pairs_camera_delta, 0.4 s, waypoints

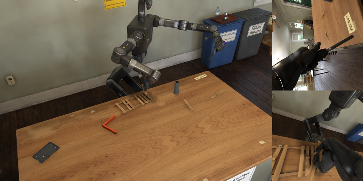R 68 -10 1913, -21 80 56, -11 -58 80, 0, tips 18 36 106, 19 55 107, 7 44 66, -10 42 59, -21 41 53. L 770 -344 2138, 64 76 12, 46 -50 73, 0, tips 64 -96 79, 21 -30 75, 5 -27 64, -11 -25 60, -29 -45 74. Base. Camera 2001, -5 -80 -59

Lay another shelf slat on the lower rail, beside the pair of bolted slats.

R: position x=-59 y=+51 z=+7 rotation rx=+3.8 ry=-10.9 rz=-22.7 grip=+1 thumb thumb_x=+0 thumb_y=+2 thumb_z=-1 index index_x=+0 index_y=-3 index_z=-2 ring ring_x=+0 ring_y=+0 ring_z=+0 little little_x=+0 little_y=+0 little_z=+0 | L: position x=+0 y=-1 z=+0 rotation rx=+0.1 ry=-0.1 rz=+0.2 thumb thumb_x=+0 thumb_y=+0 thumb_z=+1 index index_x=+0 index_y=+0 index_z=-3 middle middle_x=+0 middle_y=-2 middle_z=-2 ring ring_x=+0 ring_y=-1 ring_z=-3 little little_x=+0 little_y=+0 little_z=+0 | base forward=+0 left=+0 turn_left=+0.0
